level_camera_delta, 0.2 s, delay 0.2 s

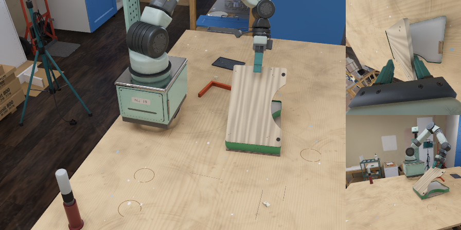R 292 754 1327, -11 87 -48, 20 49 85, 53. Camera 1749, -3 58 81, 100 5 0

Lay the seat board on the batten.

R507574538501500500509
